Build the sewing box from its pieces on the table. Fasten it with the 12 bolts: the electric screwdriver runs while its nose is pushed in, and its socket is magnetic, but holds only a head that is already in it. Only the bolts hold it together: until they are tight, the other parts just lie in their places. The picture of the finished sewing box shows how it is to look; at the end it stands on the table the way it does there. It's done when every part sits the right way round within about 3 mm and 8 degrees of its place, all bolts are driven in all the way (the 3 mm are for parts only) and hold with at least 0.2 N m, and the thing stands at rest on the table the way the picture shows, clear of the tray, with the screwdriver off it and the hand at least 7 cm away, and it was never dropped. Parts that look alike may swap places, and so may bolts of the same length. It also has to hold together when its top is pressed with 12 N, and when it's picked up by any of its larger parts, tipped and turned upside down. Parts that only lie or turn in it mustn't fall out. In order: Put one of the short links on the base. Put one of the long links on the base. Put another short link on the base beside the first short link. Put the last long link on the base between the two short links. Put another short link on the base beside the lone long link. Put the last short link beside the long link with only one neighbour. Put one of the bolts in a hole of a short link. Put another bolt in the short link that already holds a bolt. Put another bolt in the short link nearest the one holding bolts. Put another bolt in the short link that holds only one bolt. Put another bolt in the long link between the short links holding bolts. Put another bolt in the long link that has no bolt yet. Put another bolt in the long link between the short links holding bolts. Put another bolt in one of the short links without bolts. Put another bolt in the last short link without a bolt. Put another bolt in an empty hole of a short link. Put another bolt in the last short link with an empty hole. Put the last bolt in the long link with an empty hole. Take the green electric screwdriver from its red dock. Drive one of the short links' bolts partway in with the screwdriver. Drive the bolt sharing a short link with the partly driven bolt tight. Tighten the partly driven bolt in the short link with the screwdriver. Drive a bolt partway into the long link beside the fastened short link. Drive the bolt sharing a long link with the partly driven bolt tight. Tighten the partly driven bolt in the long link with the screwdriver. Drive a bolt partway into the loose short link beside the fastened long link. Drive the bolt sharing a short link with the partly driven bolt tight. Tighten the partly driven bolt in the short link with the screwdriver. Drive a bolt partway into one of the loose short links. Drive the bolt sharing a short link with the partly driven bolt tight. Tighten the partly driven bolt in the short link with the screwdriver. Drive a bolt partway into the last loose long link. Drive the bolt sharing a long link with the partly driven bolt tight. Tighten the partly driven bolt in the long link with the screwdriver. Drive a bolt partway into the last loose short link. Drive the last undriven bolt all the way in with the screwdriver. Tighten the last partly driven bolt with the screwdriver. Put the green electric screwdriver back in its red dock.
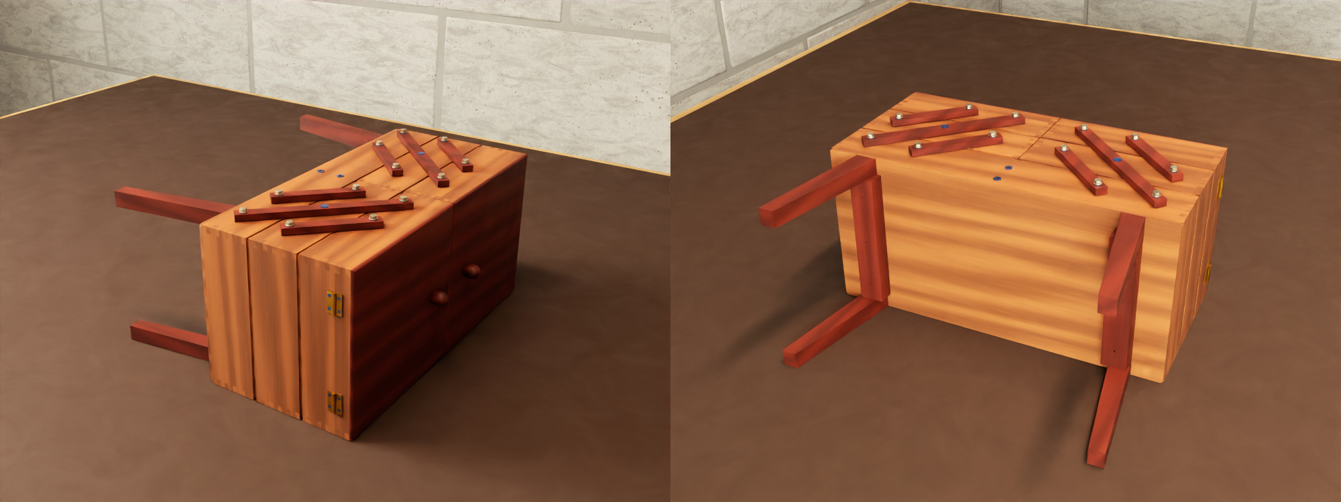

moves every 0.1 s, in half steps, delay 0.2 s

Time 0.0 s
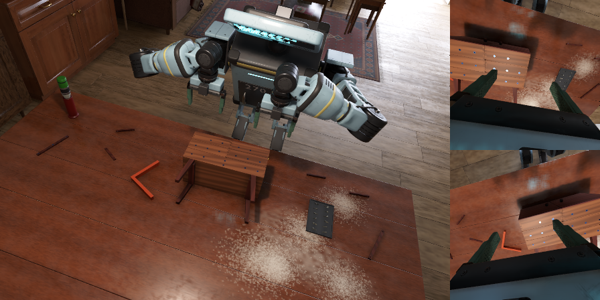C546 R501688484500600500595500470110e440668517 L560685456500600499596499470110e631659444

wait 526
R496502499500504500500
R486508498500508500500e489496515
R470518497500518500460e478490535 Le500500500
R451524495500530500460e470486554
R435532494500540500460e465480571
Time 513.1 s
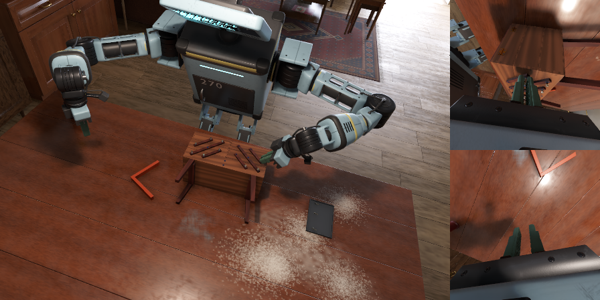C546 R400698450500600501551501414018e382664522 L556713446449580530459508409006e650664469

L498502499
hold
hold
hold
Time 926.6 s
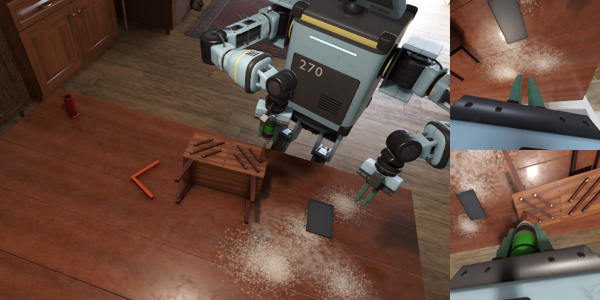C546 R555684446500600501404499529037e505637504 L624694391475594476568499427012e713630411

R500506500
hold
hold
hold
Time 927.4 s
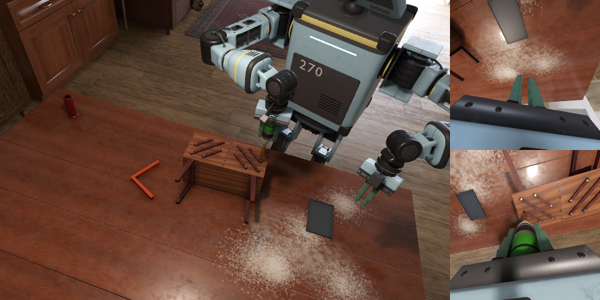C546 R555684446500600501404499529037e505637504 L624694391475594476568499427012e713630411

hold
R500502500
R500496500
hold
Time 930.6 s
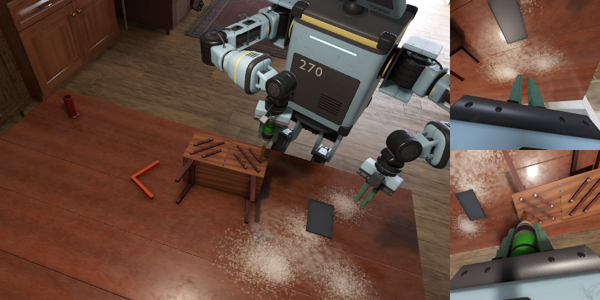C546 R555685446500600501404499529037e505638504 L624694391475594476568499427012e713630411

hold
hold
R500512500
hold
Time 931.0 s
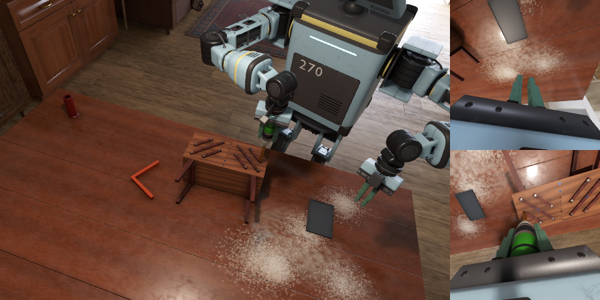C546 R555686446499600500404499529037e505638504 L624694391475594476568499427012e713630411

hold
R501512498
hold
hold
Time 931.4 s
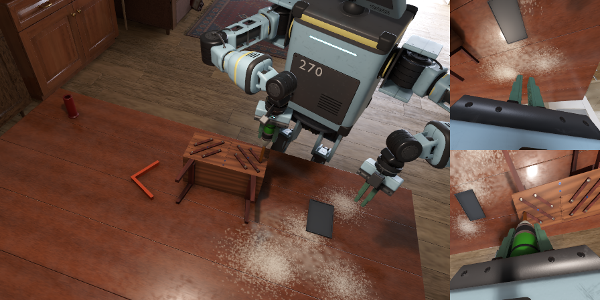C546 R555686446499600501404499529037e505638504 L624694391475594476568499427012e713630411

hold
hold
hold
hold
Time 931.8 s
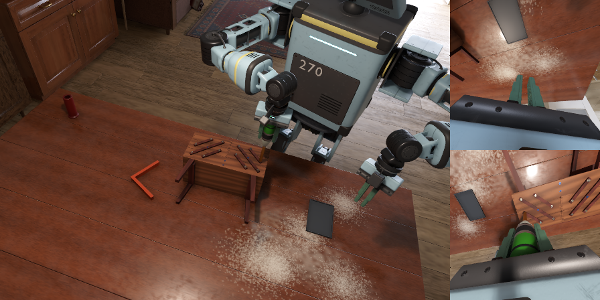C546 R555686446499600501404499529037e505638504 L624694391475594476568499427012e713630411

hold
R500510500
hold
hold
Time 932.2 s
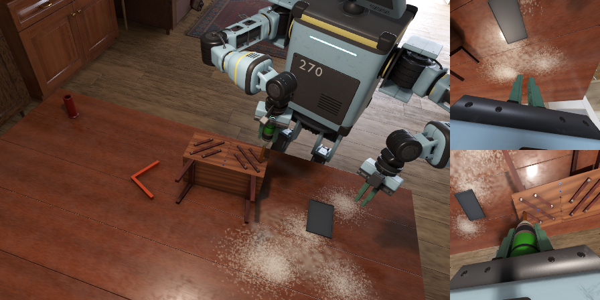C546 R555686446499600501404499529037e505638504 L624694391475594476568499427012e713630411

hold
hold
hold
hold
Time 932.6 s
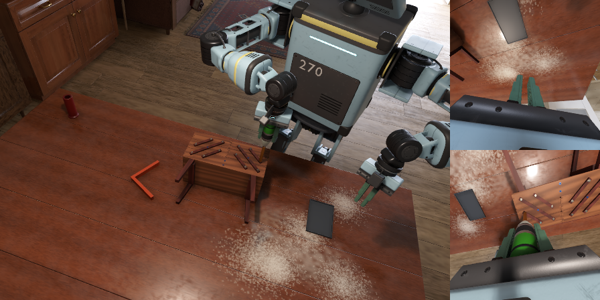C546 R555686446499600501404499529037e505638504 L624694391475594476568499427012e713630411

hold
hold
hold
hold
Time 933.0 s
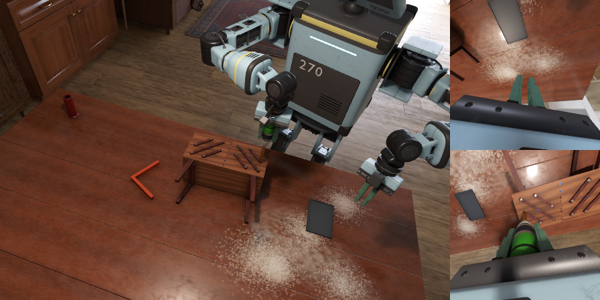C546 R555686446499600501404499529037e505638504 L624694391475594476568499427012e713630411

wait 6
R500504500
R500498500
R502492501
R502490501
R502490501
hold
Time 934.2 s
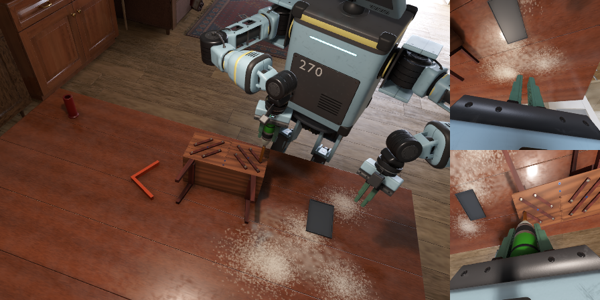C546 R555685446499600501404499529037e505637504 L624694391475594476568499427012e713630411

hold
hold
hold
hold
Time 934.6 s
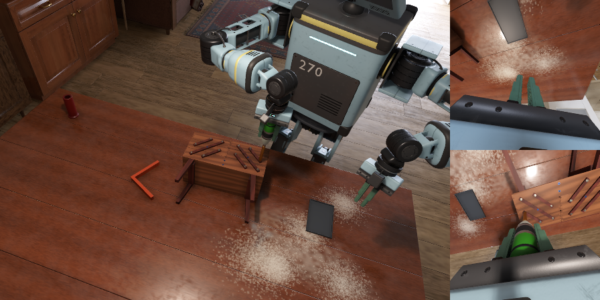C546 R555684446499600501404499529037e505637504 L624693390475594476568499427012e713630411

L500502500
hold
hold
hold
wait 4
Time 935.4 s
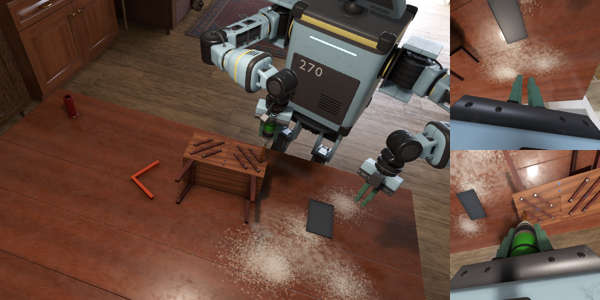C546 R555684446500600501404500529037e505637504 L624694390475594476568499427012e713630411

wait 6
R500496500
R500490500
R497484501
R496482507
R486484525
R473488546
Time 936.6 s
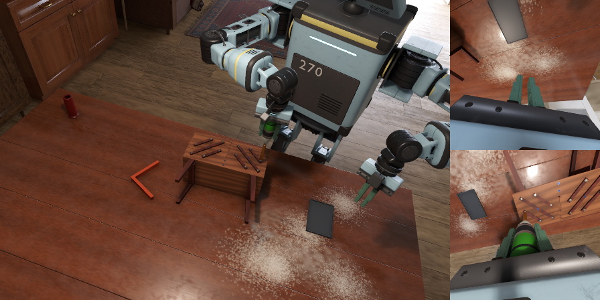C546 R555682446500600501404500529037e505636504 L624694390475594476568499427012e713630411

R465496558
R465504558
R477508541
R490510518
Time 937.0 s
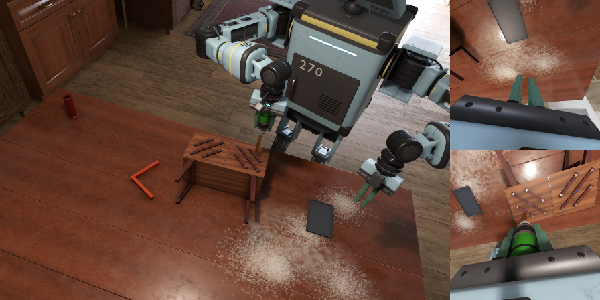C546 R550680455500600500404500529037e499636512 L624694390475594476568499427012e713630411

R499508504
R502504501
R500502500
R499502502
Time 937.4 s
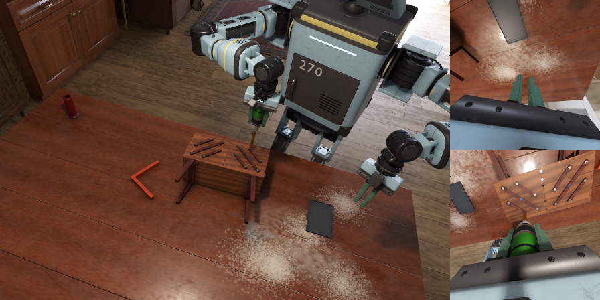C546 R546682460500600501404500529037e496637517 L624694390475594476568499427012e713630411

hold
R500500500
R501502498
hold
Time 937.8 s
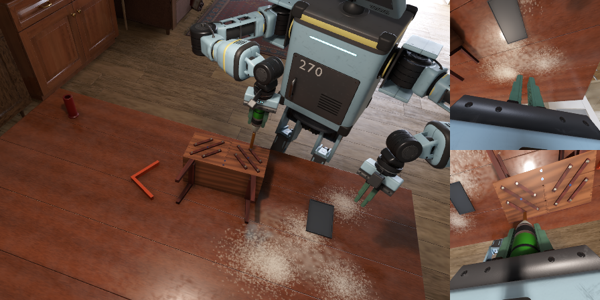C546 R546683461500600501404500529037e496637517 L624694390475594476568499427012e713630411

R502502501
R500504500
R500506500
R500508500
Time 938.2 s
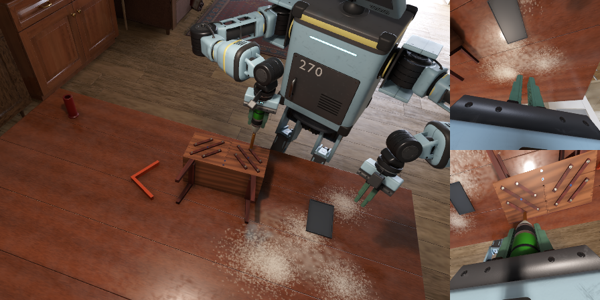C546 R546684460500600501404499529037e496638517 L624694390475594476568499427012e713630411

R500510500
R500510500
R500510500
hold
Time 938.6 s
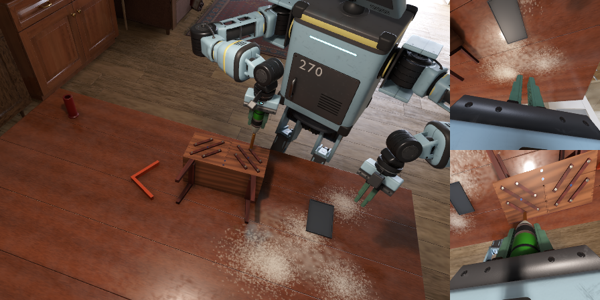C546 R546684460500600501404499529037e496638517 L624694391475594476568499427012e713630411

R500508500
hold
R500508500
R500508500
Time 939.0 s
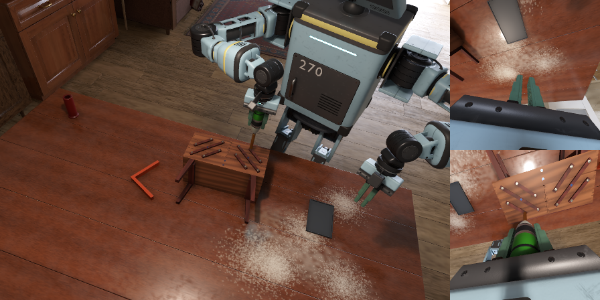C546 R546685460499600501404499529037e496638517 L624694391475594476568499427012e713630411

hold
R500508500
hold
R500508500
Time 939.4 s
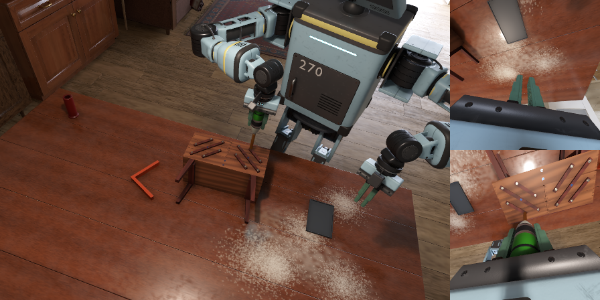C546 R546685460499600501404499529037e496638517 L624694391475594476568499427012e713630411

R500510500
hold
hold
R500510500
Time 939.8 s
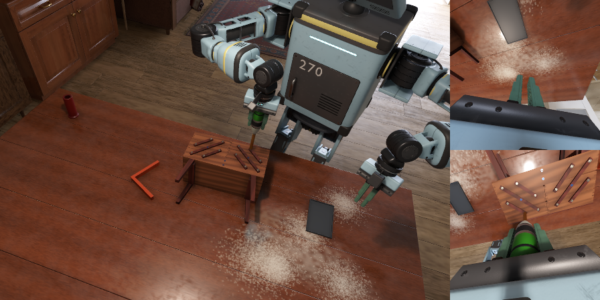C546 R546685460499600501404499529037e496638517 L624694391475594476568499427012e713630411

hold
hold
hold
R500510500
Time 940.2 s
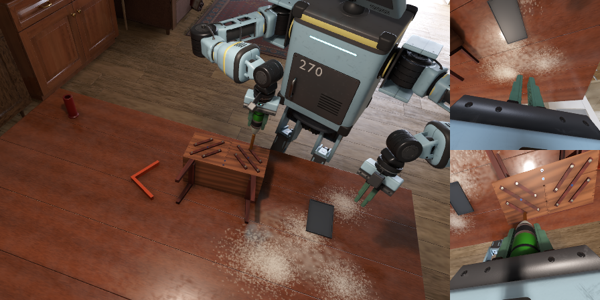C546 R546685460499600501404499529037e496639517 L624694391475594476568499427012e713630411

hold
R500510500
R500512500
hold
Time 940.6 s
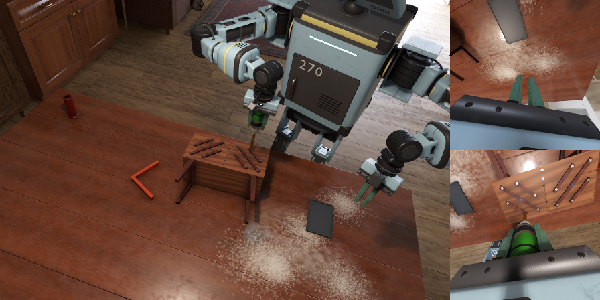C546 R546686460499600501404499529037e496639517 L624694391475594476568499427012e713630411

hold
hold
hold
hold
